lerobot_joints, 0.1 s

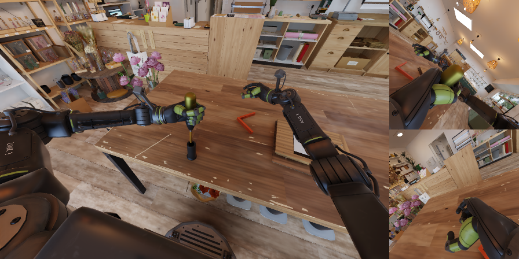R joints 67 13 -44 44 -95 36 -148, 748 -32 186, 13 90 -42, 99 -15 0, 32, tips 16 15 108, 16 79 109, 6 44 74, -10 40 66, -21 39 60. L joints 79 66 -96 114 21 39 144, 385 83 283, -48 -87 8, -87 47 -14, 0, tips 36 -63 102, 20 -35 71, 6 -33 71, -9 -30 66, -21 -28 66. Torso joints 337. Base. Head 17 47. Camera 100 24 545, 65 20 -73, 29 -96 0
{"right_j1.pos": 67.4, "right_j2.pos": 12.9, "right_j3.pos": -44.3, "right_j4.pos": 43.8, "right_j5.pos": -94.6, "right_j6.pos": 36.2, "right_j7.pos": -147.8, "right_grip.pos": 33, "right_thumb_x.pos": 16.0, "right_thumb_y.pos": 14.8, "right_thumb_z.pos": 108.3, "right_index_x.pos": 15.7, "right_index_y.pos": 79.0, "right_index_z.pos": 109.2, "right_middle_x.pos": 6.5, "right_middle_y.pos": 43.7, "right_middle_z.pos": 74.1, "right_ring_x.pos": -9.9, "right_ring_y.pos": 40.3, "right_ring_z.pos": 66.0, "right_little_x.pos": -20.9, "right_little_y.pos": 39.1, "right_little_z.pos": 59.6, "left_j1.pos": 79.2, "left_j2.pos": 66.0, "left_j3.pos": -95.6, "left_j4.pos": 113.6, "left_j5.pos": 20.7, "left_j6.pos": 39.0, "left_j7.pos": 144.0, "left_grip.pos": 0, "left_thumb_x.pos": 36.2, "left_thumb_y.pos": -63.2, "left_thumb_z.pos": 102.5, "left_index_x.pos": 19.6, "left_index_y.pos": -34.9, "left_index_z.pos": 71.3, "left_middle_x.pos": 5.5, "left_middle_y.pos": -33.2, "left_middle_z.pos": 70.9, "left_ring_x.pos": -8.9, "left_ring_y.pos": -29.7, "left_ring_z.pos": 66.3, "left_little_x.pos": -21.2, "left_little_y.pos": -28.3, "left_little_z.pos": 66.0, "t1.pos": 336.8, "forward.pos": 0.0, "left.pos": 0.0, "turn_left.pos": 0.0, "pan.pos": 16.8, "tilt.pos": 46.8}

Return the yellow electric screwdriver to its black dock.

{"right_j1.pos": 67.4, "right_j2.pos": 13.0, "right_j3.pos": -44.3, "right_j4.pos": 43.9, "right_j5.pos": -94.6, "right_j6.pos": 36.2, "right_j7.pos": -147.7, "right_grip.pos": 33, "right_thumb_x.pos": 15.7, "right_thumb_y.pos": 14.5, "right_thumb_z.pos": 108.5, "right_index_x.pos": 15.8, "right_index_y.pos": 79.1, "right_index_z.pos": 109.2, "right_middle_x.pos": 5.7, "right_middle_y.pos": 43.7, "right_middle_z.pos": 74.5, "right_ring_x.pos": -9.9, "right_ring_y.pos": 40.0, "right_ring_z.pos": 65.3, "right_little_x.pos": -21.5, "right_little_y.pos": 39.1, "right_little_z.pos": 59.0, "left_j1.pos": 77.1, "left_j2.pos": 65.2, "left_j3.pos": -95.8, "left_j4.pos": 112.5, "left_j5.pos": 20.4, "left_j6.pos": 39.7, "left_j7.pos": 141.8, "left_grip.pos": 0, "left_thumb_x.pos": 34.5, "left_thumb_y.pos": -65.8, "left_thumb_z.pos": 101.3, "left_index_x.pos": 20.6, "left_index_y.pos": -43.0, "left_index_z.pos": 55.4, "left_middle_x.pos": 4.7, "left_middle_y.pos": -45.8, "left_middle_z.pos": 59.4, "left_ring_x.pos": -10.6, "left_ring_y.pos": -43.5, "left_ring_z.pos": 54.0, "left_little_x.pos": -21.3, "left_little_y.pos": -39.1, "left_little_z.pos": 46.7, "t1.pos": 336.8, "forward.pos": 0.0, "left.pos": 0.1, "turn_left.pos": 0.0, "pan.pos": 16.8, "tilt.pos": 46.8}
